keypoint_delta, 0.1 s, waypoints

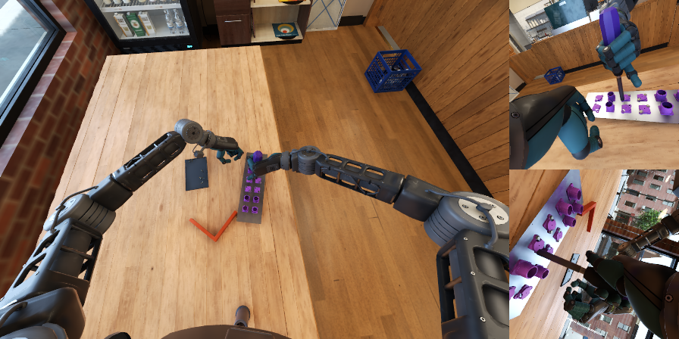R -26 574 312, -67 31 67, -70 1 -71, 0, tips 66 95 79, 21 30 72, 5 27 64, -12 29 63. L -91 645 331, 10 97 -23, -91 0 -42, 3, tips 17 -34 107, 18 -60 108, 7 -43 74, -10 -40 66. Base. Head 7 66. Camera 704, 0 91 41, 100 0 0

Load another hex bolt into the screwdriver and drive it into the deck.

R500505500501496500500496500t498501501i500500495m500503496r500503496 L499501500505499501497499498t500500500i500500500m500500500r500500500 B500500500 E497500
